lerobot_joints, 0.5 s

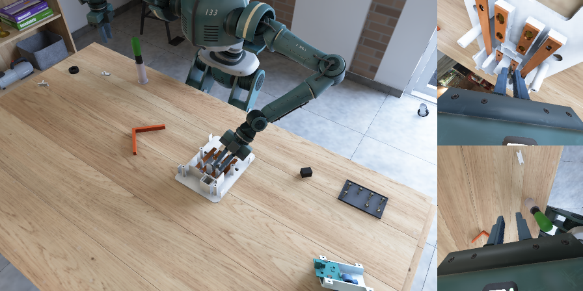R joints 115 76 -91 125 -71 105 127, 329 -310 266, -1 1 -100, -97 -26 1, 24. L joints 58 84 -86 115 -124 23 -124, 466 337 51, 65 -29 -70, 1 93 -38, 13. Torso joints 333. Base. Camera 1104 778 1027, -55 -38 -75, -57 82 0
{"right_j1.pos": 115.3, "right_j2.pos": 75.8, "right_j3.pos": -91.1, "right_j4.pos": 124.7, "right_j5.pos": -70.8, "right_j6.pos": 105.4, "right_j7.pos": 126.8, "right_grip.pos": 22, "left_j1.pos": 58.0, "left_j2.pos": 84.1, "left_j3.pos": -85.8, "left_j4.pos": 115.2, "left_j5.pos": -123.9, "left_j6.pos": 22.8, "left_j7.pos": -123.9, "left_grip.pos": 12, "t1.pos": 332.8, "forward.pos": 0.0, "left.pos": 0.0, "turn_left.pos": 0.0}

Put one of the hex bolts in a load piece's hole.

{"right_j1.pos": 115.3, "right_j2.pos": 75.8, "right_j3.pos": -91.1, "right_j4.pos": 124.7, "right_j5.pos": -70.8, "right_j6.pos": 105.4, "right_j7.pos": 126.8, "right_grip.pos": 22, "left_j1.pos": 57.2, "left_j2.pos": 83.2, "left_j3.pos": -85.8, "left_j4.pos": 114.1, "left_j5.pos": -125.9, "left_j6.pos": 22.2, "left_j7.pos": -122.0, "left_grip.pos": 0, "t1.pos": 332.8, "forward.pos": 0.0, "left.pos": -0.1, "turn_left.pos": 0.0}
